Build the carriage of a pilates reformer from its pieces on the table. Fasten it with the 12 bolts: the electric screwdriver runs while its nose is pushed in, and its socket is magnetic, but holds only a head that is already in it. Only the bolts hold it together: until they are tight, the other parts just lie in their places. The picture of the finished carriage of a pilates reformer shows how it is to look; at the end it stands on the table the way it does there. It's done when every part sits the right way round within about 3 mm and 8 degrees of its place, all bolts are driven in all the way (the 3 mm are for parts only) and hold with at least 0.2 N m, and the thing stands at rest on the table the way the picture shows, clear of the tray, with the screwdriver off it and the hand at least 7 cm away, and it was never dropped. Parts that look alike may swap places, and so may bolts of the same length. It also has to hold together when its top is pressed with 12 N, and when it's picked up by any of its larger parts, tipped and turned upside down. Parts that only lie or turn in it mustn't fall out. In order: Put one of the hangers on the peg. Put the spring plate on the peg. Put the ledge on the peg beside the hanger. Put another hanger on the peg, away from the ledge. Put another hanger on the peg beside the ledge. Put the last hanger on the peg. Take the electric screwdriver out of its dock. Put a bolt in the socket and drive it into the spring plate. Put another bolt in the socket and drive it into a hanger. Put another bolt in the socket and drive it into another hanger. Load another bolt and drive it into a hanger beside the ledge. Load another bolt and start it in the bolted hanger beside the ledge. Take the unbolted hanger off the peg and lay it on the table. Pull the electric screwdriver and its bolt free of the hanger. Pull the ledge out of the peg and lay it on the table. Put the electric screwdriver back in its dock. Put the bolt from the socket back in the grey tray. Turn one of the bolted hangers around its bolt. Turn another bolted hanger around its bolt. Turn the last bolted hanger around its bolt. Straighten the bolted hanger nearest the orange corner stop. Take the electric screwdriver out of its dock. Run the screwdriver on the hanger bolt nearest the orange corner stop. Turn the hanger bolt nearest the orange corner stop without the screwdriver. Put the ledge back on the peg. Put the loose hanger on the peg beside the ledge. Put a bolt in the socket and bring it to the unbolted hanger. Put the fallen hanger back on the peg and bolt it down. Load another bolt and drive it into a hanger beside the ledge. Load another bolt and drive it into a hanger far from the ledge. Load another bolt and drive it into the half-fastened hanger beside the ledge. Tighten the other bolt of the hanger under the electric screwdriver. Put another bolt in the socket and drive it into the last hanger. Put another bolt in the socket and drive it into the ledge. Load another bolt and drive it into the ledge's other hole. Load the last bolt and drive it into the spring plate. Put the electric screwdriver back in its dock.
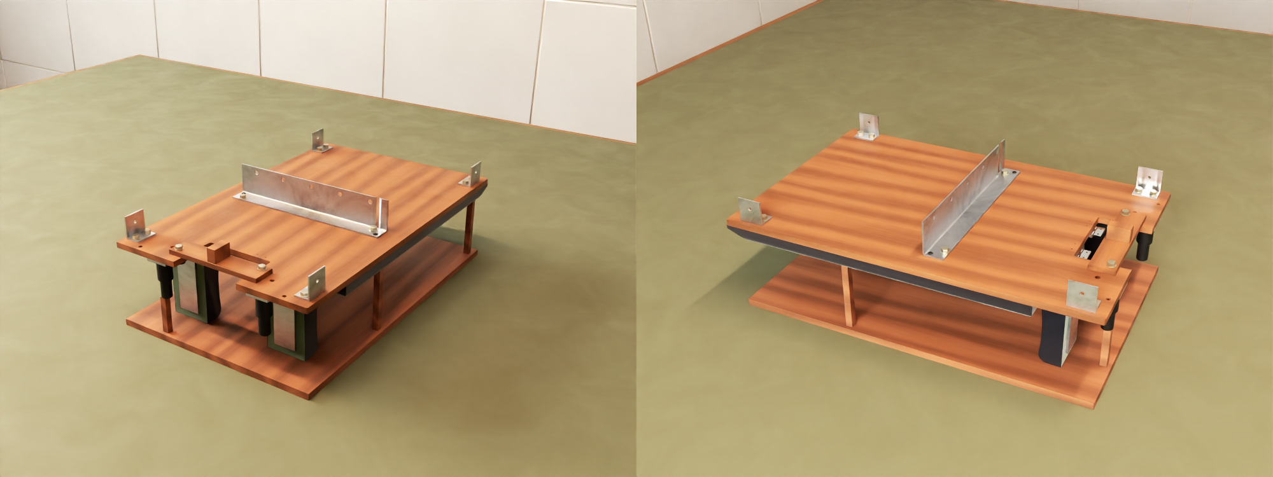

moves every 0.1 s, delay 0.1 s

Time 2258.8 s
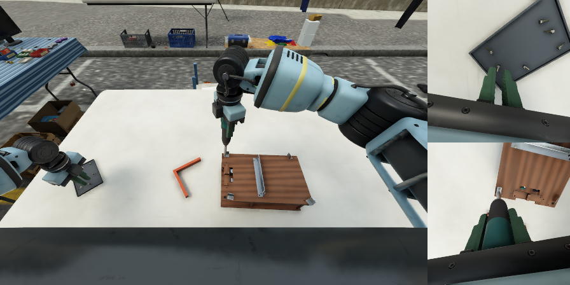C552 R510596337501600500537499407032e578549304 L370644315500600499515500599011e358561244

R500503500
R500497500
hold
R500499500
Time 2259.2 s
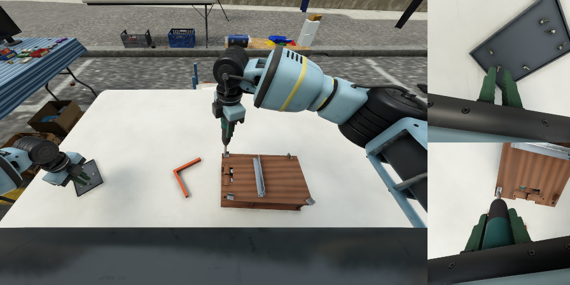C552 R510595338501600500536499407032e578549304 L371644315500600499515501599011e358561244

hold
hold
hold
hold
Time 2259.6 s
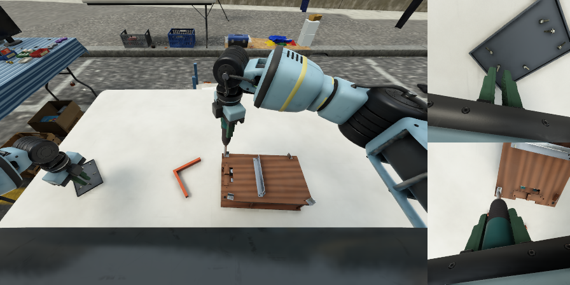C552 R510595338501600500536499407032e578549304 L371644315500600499515501599011e358561244

hold
hold
hold
hold
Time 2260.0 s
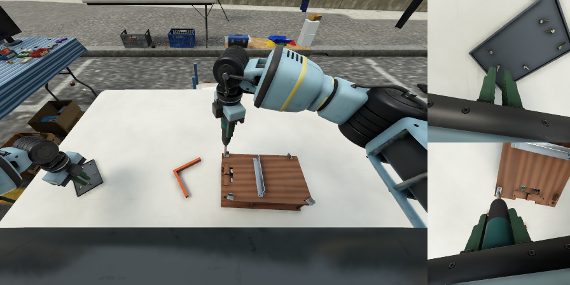C552 R510595338501600500536499407032e578549304 L370644315500600499515501599011e358561244

hold
hold
hold
hold
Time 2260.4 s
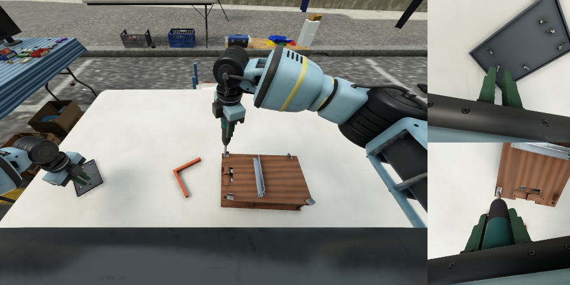C552 R510595338501600500536499407032e578549304 L370644315500600499515501599011e358561244

hold
hold
hold
hold
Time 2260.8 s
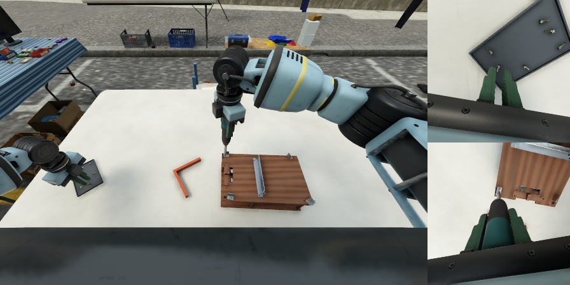C552 R510595338501600500536499407032e578549304 L371644315500600499515501599011e358561244

hold
hold
hold
hold
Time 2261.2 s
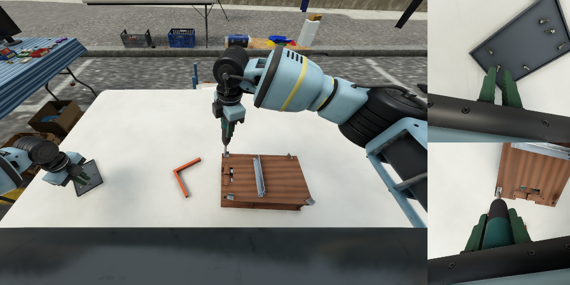C552 R510595338501600500536499407032e578549304 L371644315500600499515501599011e358561244

hold
hold
hold
hold
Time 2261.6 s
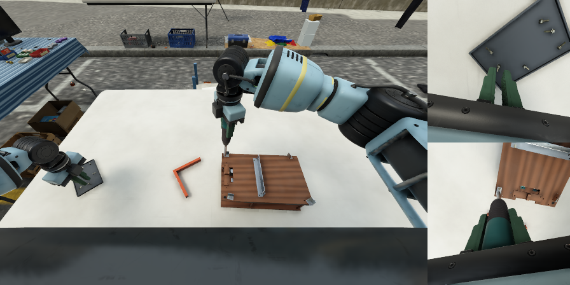C552 R510595338501600500536499407032e578549304 L371644315500600499515501599011e358561244

hold
hold
hold
hold
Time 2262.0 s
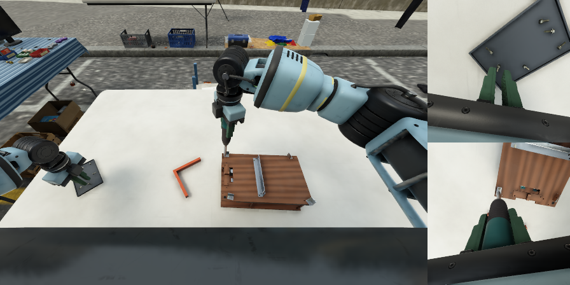C552 R510595338501600500536499407032e578549304 L371644315500600499515501599011e358561244

hold
hold
hold
hold
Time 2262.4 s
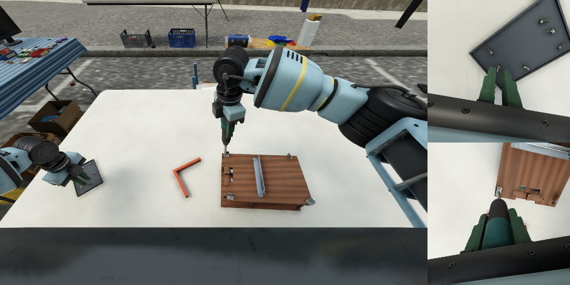C552 R510595338501600500536499407032e578549304 L371644315500600499515501599011e358561244

hold
hold
hold
hold
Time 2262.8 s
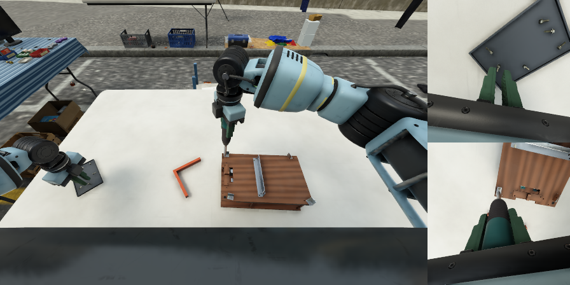C552 R510595338501600500536499407032e578549304 L371644315500600499515501599011e358561244

hold
hold
hold
hold
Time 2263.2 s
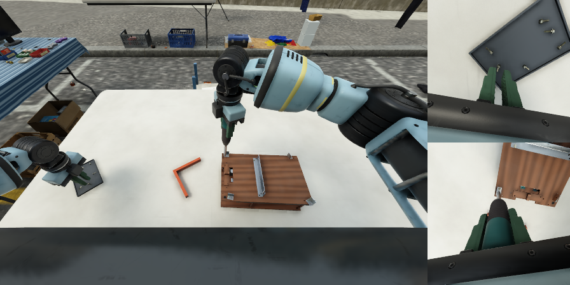C552 R510595338501600500536499407032e578549304 L371644315500600499515501599011e358561244

hold
hold
hold
hold
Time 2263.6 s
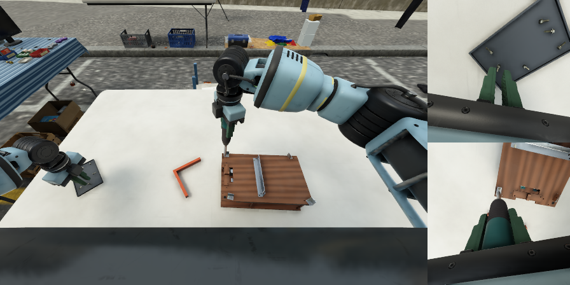C552 R510595338501600500536499407032e578549304 L371644315500600499515501599011e358561244

hold
hold
hold
hold
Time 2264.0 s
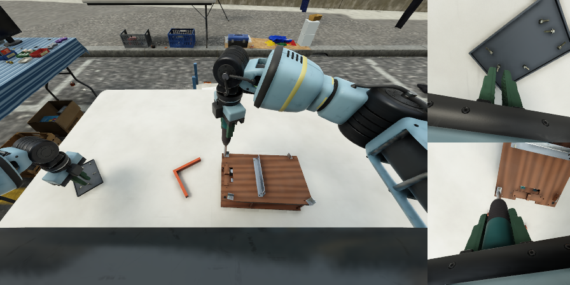C552 R510595338501600500536499407032e578549304 L371644315500600499515501599011e358561244

R500502500
R500507500501501500500
R500506500
R500499500
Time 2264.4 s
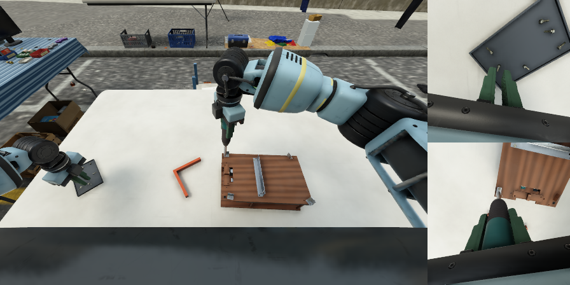C552 R510596338501600500536500407032e578549304 L370644315500600499515501599011e358561244

R500496500
hold
hold
hold
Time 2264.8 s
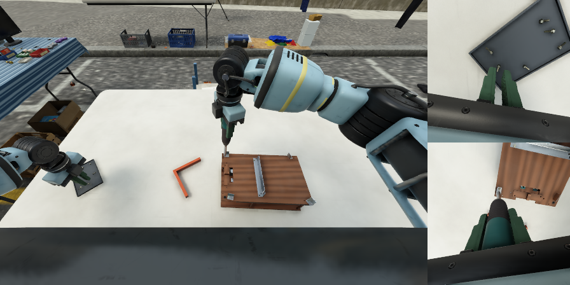C552 R510595337501600500536500407032e578549304 L371644315500600499515501599011e358561244

hold
R500499501
hold
hold
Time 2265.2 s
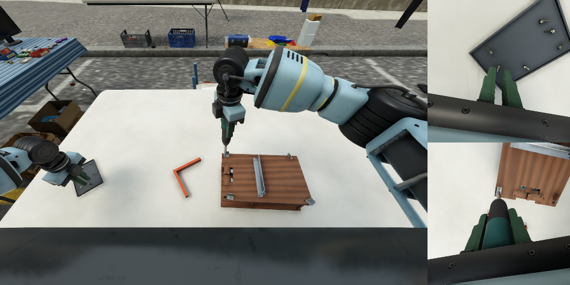C552 R510595338501600500536500407032e578549304 L371644315500600499515501599011e358561244

R500499500
hold
hold
hold
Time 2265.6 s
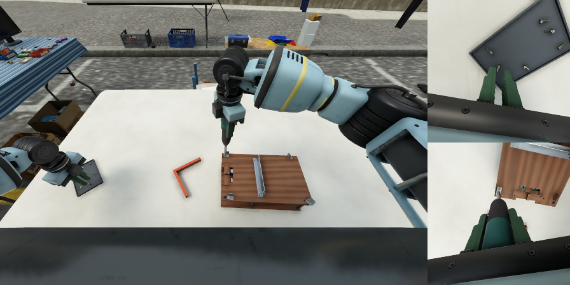C552 R510595337501600500536500407032e578549304 L370644315500600499515501599011e358561244

hold
hold
hold
hold
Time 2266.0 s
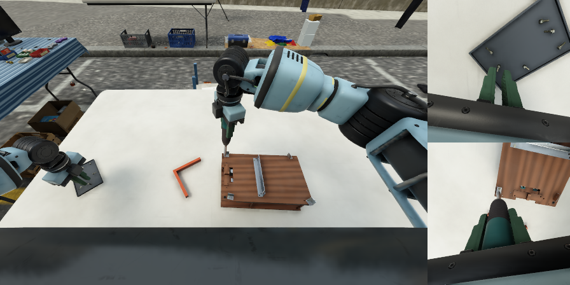C552 R510595337501600500536500407032e578549304 L371644315500600499515501599011e358561244

hold
hold
hold
hold
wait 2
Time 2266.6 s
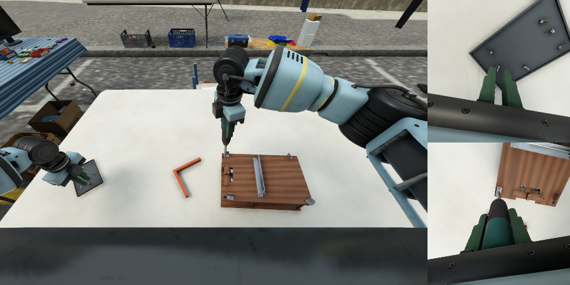C552 R510595337501600500536500407032e578549304 L371644315500600499515501599011e358561244

hold
R500500500501501500500
R500505500
R501507500
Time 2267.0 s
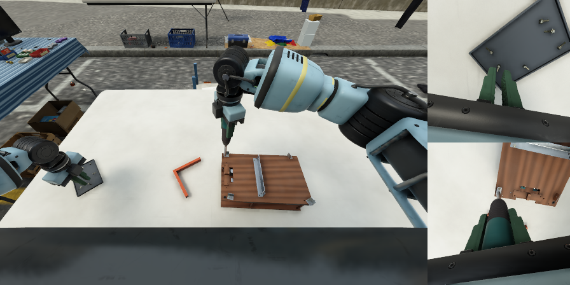C552 R510595337501600500535500406032e578549304 L371644315500600499515501599011e358561244

R501502500
R501497501
R500497501500501500500
hold
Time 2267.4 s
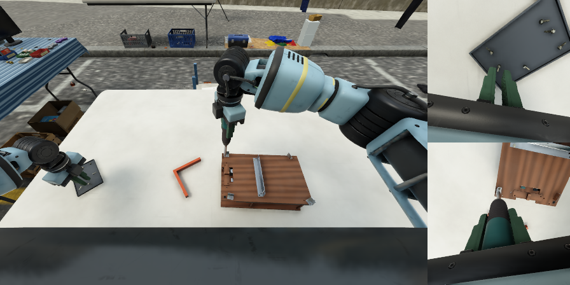C552 R510595338501600500534500406032e578549304 L371644315500600499515501599011e358561244

hold
hold
hold
hold
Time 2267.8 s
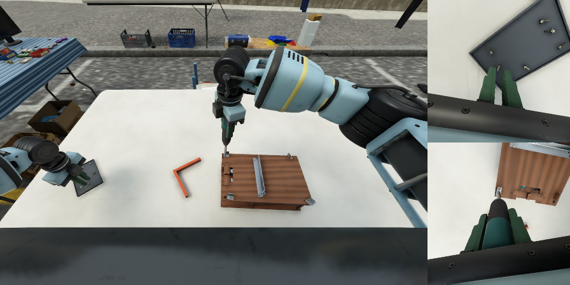C552 R510595337501600500534500406032e578549304 L371644315500600499515501599011e358561244

hold
hold
hold
R500500499
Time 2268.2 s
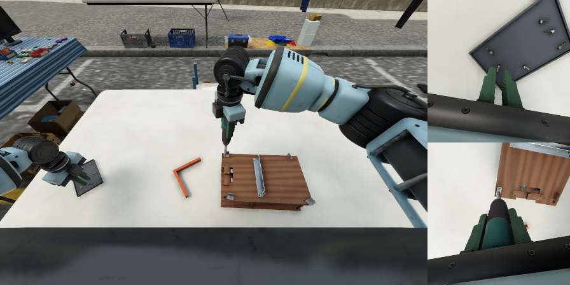C552 R510595337501600500534500406032e578549304 L371644315500600499515501599011e358561244

R500505499
R500507499
R500503500
R501497501
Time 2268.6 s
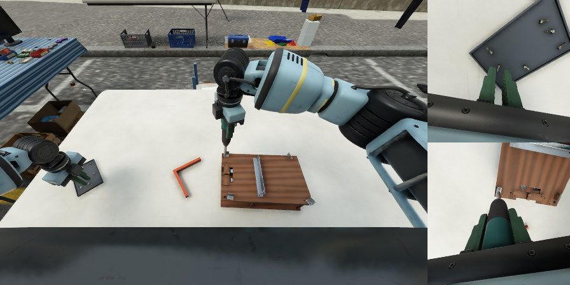C552 R510596337501600501534501406032e578549304 L370644315500600499515501599011e358561244

R501497501500501500500
R500499500500501500500
hold
hold
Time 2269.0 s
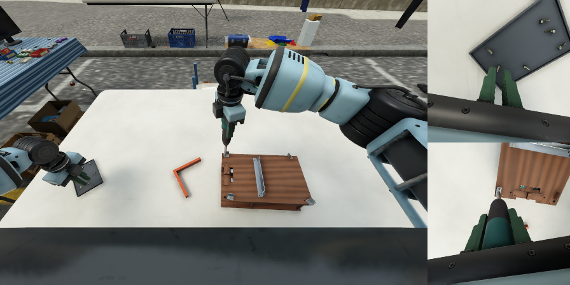C552 R510595337501600501533500406032e579549304 L371644315500600499515501599011e358561244

hold
hold
hold
hold
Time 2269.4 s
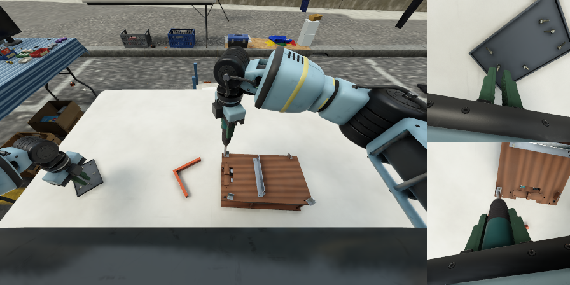C552 R510595337501600501533500406032e579549304 L371644315500600499515501599011e358561244

hold
R500500500
R500505500
R500508500500501500500
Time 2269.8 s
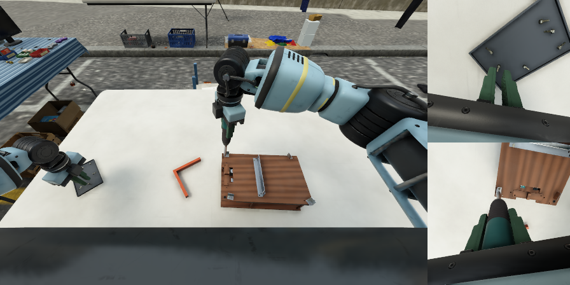C552 R510596337501600501533500406032e578549304 L370644315500600499515501599011e358561244

R500503500
R500497500
R500497500
hold
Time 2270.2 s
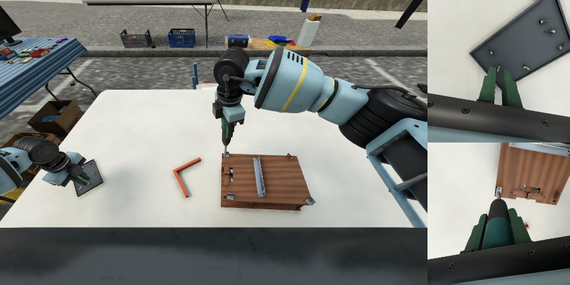C552 R510595337501600500532500405032e578549304 L371644315500600499515501599011e358561244

hold
hold
hold
hold
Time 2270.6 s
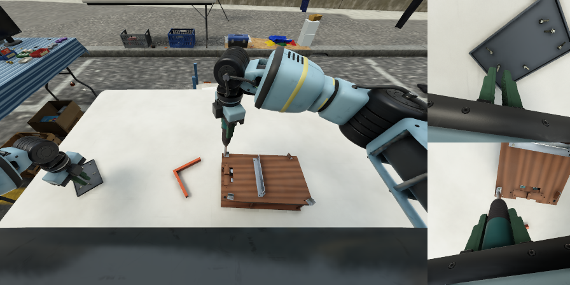C552 R510595337501600500532500405032e578549304 L371644315500600499515501599011e358561244

hold
R500499500
hold
R500499500500501500500
